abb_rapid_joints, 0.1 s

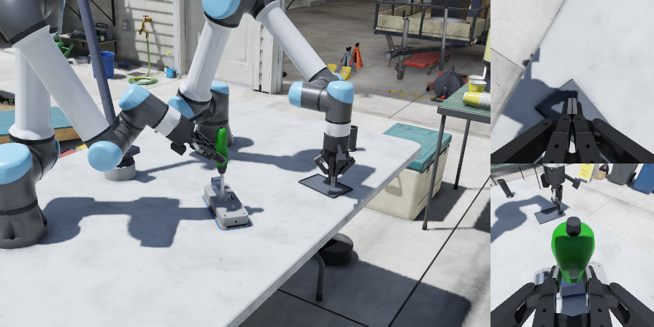R joints 31 8 142 201 80 -9, 401 -10 175, 57 55 -61, 70 -72 1, 31. L joints 0 23 109 132 90 126, 617 290 53, 0 0 -100, -80 -60 0, 0. Camera 1243 -1134 758, -51 76 -40, 83 56 2
T_ROB_R: MoveAbsJ [30.8,8.2,142.0,201.5,79.5,-8.9], vmax, fine, tool0;
T_ROB_R: g_MoveTo 31.2;
T_ROB_L: MoveAbsJ [-0.4,22.7,109.3,132.2,90.0,126.5], vmax, fine, tool0;
T_ROB_L: g_MoveTo 0.0;

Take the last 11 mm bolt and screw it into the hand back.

T_ROB_R: MoveAbsJ [30.8,8.1,142.0,201.5,79.5,-8.9], vmax, fine, tool0;
T_ROB_R: g_MoveTo 21.7;
T_ROB_L: MoveAbsJ [-0.3,22.9,108.7,131.1,90.1,123.6], vmax, fine, tool0;
T_ROB_L: g_MoveTo 30.0;
